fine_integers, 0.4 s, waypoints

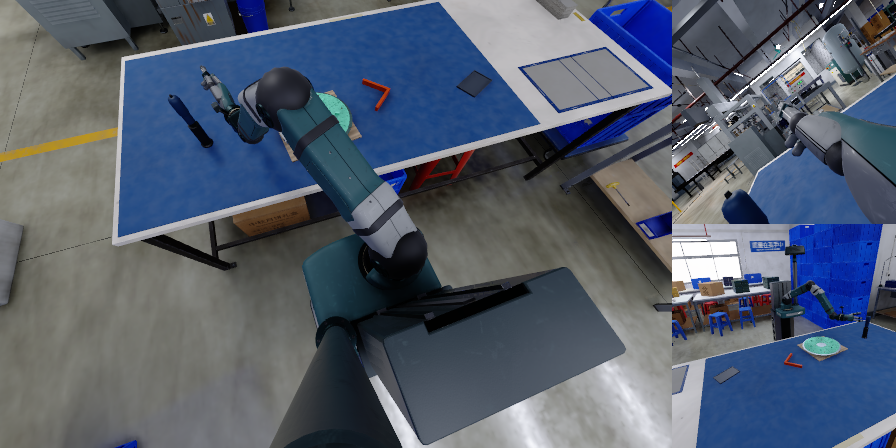R 757 363 200, 47 88 -10, 88 -46 12, 0, tips 65 95 80, 23 81 105, 5 84 111. Base. Camera -7 155 725, 34 -12 -93, -33 -95 0
75693,36336,19967,-16152,-11054,-15802,0,6454,9550,7966,2287,8072,10528,480,8408,11079,0,0,0

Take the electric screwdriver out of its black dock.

79890,39349,18957,-15507,-9497,-15508,0,6457,9553,7956,2305,8067,10535,455,8461,11103,0,0,-3
